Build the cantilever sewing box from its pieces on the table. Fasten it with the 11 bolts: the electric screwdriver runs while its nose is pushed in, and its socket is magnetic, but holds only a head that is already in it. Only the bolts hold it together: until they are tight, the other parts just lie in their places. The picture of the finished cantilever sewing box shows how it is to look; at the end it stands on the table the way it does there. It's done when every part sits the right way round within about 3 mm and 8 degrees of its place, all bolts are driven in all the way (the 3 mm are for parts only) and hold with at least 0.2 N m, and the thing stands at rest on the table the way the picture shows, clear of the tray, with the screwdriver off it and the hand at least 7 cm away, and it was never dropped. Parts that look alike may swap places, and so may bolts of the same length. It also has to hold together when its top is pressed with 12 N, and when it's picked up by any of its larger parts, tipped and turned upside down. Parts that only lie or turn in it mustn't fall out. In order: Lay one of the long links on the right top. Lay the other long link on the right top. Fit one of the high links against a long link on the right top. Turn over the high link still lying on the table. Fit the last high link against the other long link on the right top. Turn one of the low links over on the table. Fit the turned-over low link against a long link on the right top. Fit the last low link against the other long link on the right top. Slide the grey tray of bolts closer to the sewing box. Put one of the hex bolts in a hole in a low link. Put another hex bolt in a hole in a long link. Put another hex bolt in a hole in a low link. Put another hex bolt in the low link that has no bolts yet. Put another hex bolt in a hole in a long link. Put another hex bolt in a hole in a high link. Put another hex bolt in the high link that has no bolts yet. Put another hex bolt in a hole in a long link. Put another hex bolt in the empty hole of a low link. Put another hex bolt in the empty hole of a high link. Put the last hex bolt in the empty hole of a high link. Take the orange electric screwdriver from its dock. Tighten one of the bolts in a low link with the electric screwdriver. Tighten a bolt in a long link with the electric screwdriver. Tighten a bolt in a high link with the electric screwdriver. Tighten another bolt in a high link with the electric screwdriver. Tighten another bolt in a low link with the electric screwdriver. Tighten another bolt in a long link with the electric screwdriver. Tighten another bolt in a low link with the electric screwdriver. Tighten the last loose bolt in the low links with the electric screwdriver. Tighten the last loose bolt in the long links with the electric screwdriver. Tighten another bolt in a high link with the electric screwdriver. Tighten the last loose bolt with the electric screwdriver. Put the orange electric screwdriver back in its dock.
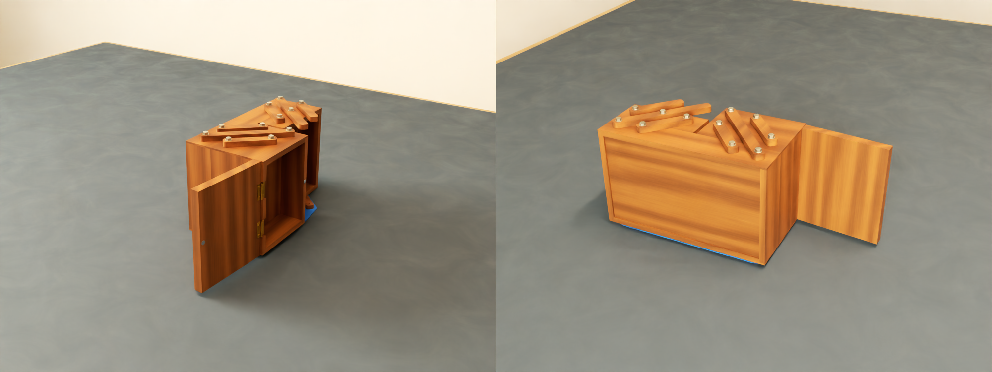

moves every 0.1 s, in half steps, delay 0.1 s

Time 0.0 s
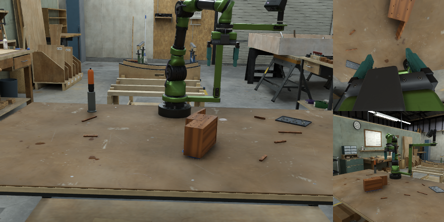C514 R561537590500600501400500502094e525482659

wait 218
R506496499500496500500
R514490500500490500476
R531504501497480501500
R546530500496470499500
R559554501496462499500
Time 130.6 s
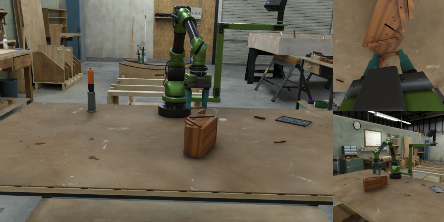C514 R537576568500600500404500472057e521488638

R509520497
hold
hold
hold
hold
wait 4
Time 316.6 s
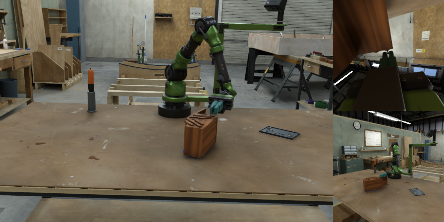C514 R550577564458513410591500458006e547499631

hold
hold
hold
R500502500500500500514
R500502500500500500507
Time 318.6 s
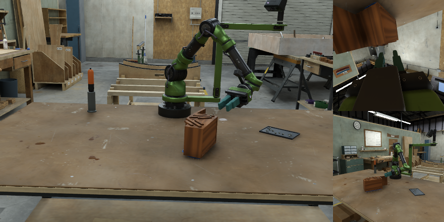C514 R565576572427536442562499421026e556505631

R560532543516564470500
R560532543512564467500
R560532543506564466500
R560532543502566465500
R561530541499566466500
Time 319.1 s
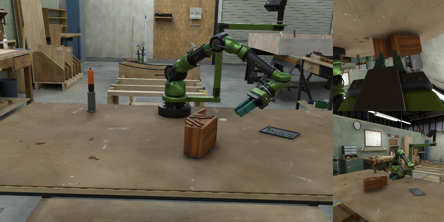C514 R580584583422561490512500401026e564517625

R564530538495566468500
R565530536491566467500e479522467
R562532537485564468500
R564532538481566470500
R566532542479566471500
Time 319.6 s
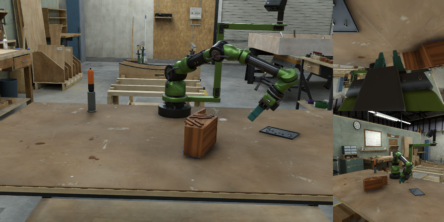C514 R597592594450582526454500411026e562525618

R565530544476564474500
R562528544475562476500
R552526540476556482500
R543524534478546485500
R530526523484532492500
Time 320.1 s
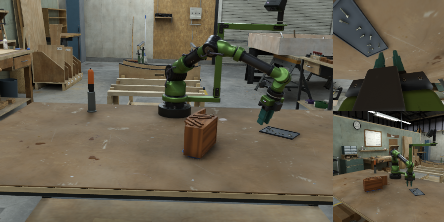C514 R615601606486596525411500453026e553518617

R517526514489518495500
R507518507495508497500
hold
hold
hold
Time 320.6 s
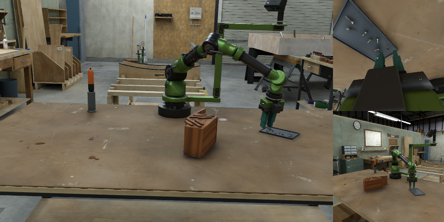C514 R618605609493598520406500465026e554517617

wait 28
R500502500499500502485
R500504500487502508500e513498509
R500504500476502515500
R500504500469500518500
R500504500469500518500
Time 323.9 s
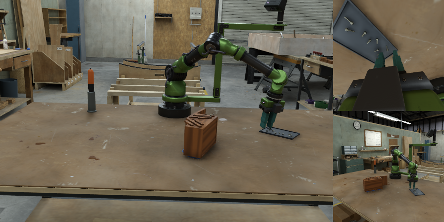C514 R618606609487599511406492466021e557517620

R500506500481500511500
R500508500
R500508500
R500508500
R500508500
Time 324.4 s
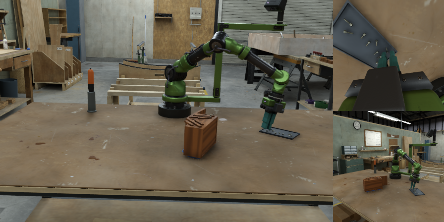C514 R618608609479598497408479468011e562516625

R500508500
R500508500
R500508500
hold
hold
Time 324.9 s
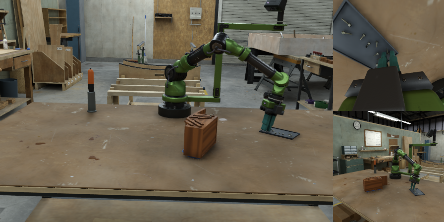C514 R618610609479598497408479468011e562517624

R500502500500500500489
hold
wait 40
R500500500
R500494500
R498482499
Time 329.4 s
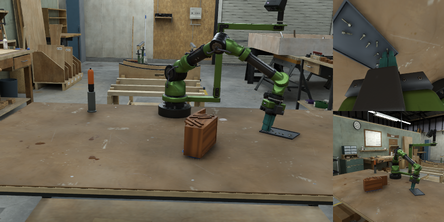C514 R618610609479598497408479468006e562517624

R495466497502502501500
R491450492504506501500
R484436484509512501500
R474424478513518502500
R467416473518524502500
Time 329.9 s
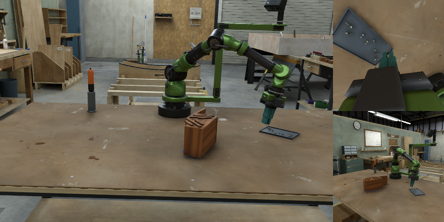C514 R616599607479598501406480471006e559512625

R461412469521528502500
R456414465523530501500e462488484
R447420464526534501500
R438430463530538499500
R429444462532544495500
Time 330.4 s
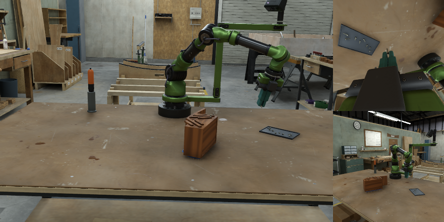C514 R605577599482595525402483493006e549508622

R422460462534548492500
R416474463537550489500
R415488462539550485500
R416496460537552481500
R418500457536552479500
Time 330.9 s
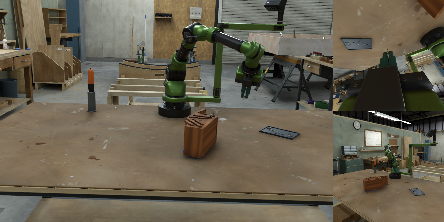C514 R585567588509582557406488532006e531507615

R419502455534552475500
R420504451531552472500e406526482
R420504446528552469500
R420506446526552465500
R419508448522552464500
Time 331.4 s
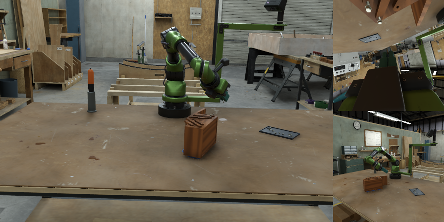C514 R563567575556554562429493570006e507513610

R416508453517550463500
R420508461513546463500
R428508471510540468500
R444512479507532476500
R465518488504520483500
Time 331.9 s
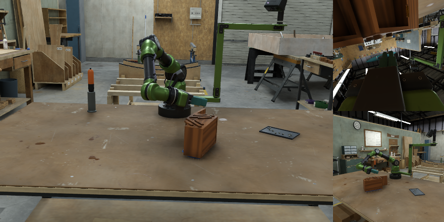C514 R539569563593519532467499594006e483522613

R482518495501510491500
R494512498
hold
hold
hold
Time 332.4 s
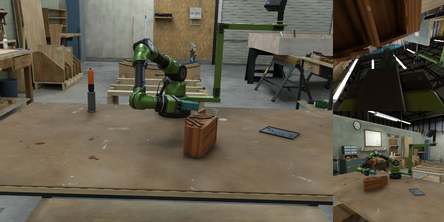C514 R536572562596513526474499597006e481524613

hold
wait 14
R499500497
R502500489
R505502482
R507504476
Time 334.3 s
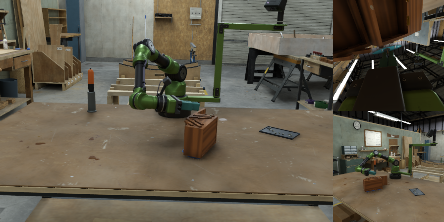C514 R536572560596513526474499596006e482525612

R505504475
R505506479
R504508483
R502508489
R501508496
